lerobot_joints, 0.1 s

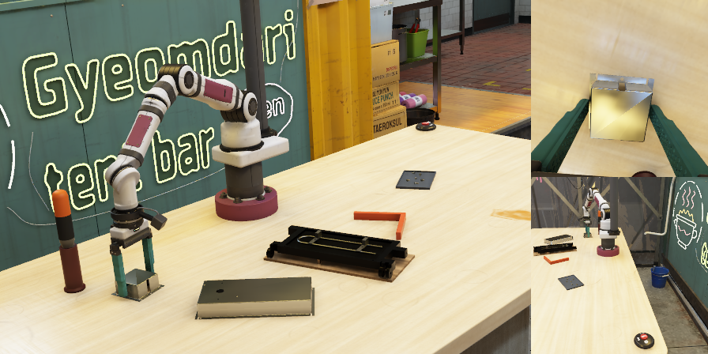R joints 69 59 70 -16 59 80, 180 -475 19, 0 0 -100, 26 -97 0, 79. Camera 1545 -1274 748, -72 63 -31, 67 74 -7
{"j1.pos": 69.4, "j2.pos": 59.2, "j3.pos": 70.3, "j4.pos": -15.6, "j5.pos": 58.8, "j6.pos": 79.9, "grip.pos": 99}

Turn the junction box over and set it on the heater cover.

{"j1.pos": 69.4, "j2.pos": 59.3, "j3.pos": 70.3, "j4.pos": -15.6, "j5.pos": 58.9, "j6.pos": 79.9, "grip.pos": 71}
